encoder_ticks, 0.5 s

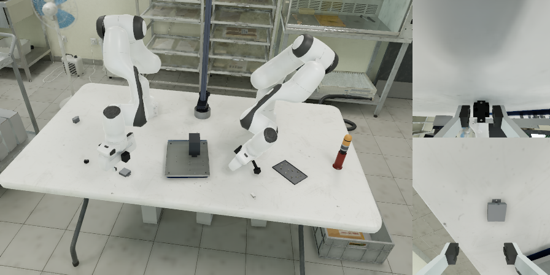R joints 2 24 5 126 -4 30 -57, 611 -293 92, 0 0 -100, -92 40 0, 61. L joints -53 40 51 149 -13 24 -113, 418 236 18, -28 -44 -85, 85 -53 -1, 30. Camera 1648 196 1075, -80 -8 -60, -13 99 4
2073,2321,2099,3482,2003,2390,1404,61,1448,2508,2626,3740,1896,2321,765,30

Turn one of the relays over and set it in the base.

2073,2320,2099,3482,2003,2390,1404,61,1425,2495,2652,3744,1904,2336,764,30
